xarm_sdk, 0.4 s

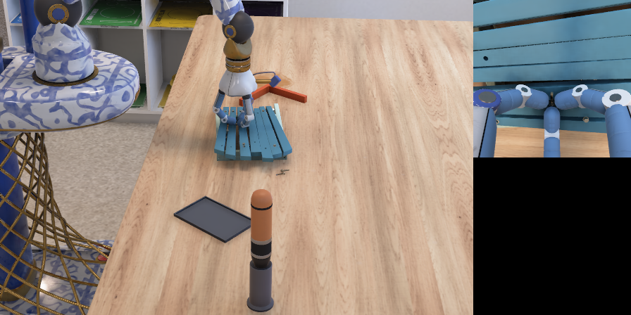R 485 -12 36, 0 1 -100, -44 -90 -1, 9, tips 0 -13 133, 11 6 132, -11 6 132. Base. Camera 615 -1759 903, -7 87 -48, 100 8 0
arm.set_servo_cartesian([485.4, -11.8, 35.6, -179.7, 0.1, -25.8])
arm.set_gripper_position(55)
arm.move_thumb(0.0, -13.2, 132.8)
arm.move_index(10.7, 6.0, 132.5)
arm.move_middle(-10.9, 6.0, 132.4)
base.move(0.0, 0.0, 0.0)

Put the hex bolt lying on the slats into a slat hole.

arm.set_servo_cartesian([485.6, -12.4, 34.1, -179.7, 0.1, -25.8])
arm.move_thumb(0.0, -13.3, 132.9)
arm.move_index(10.9, 6.3, 132.6)
arm.move_middle(-11.0, 6.2, 132.6)
base.move(0.1, 0.1, 0.0)
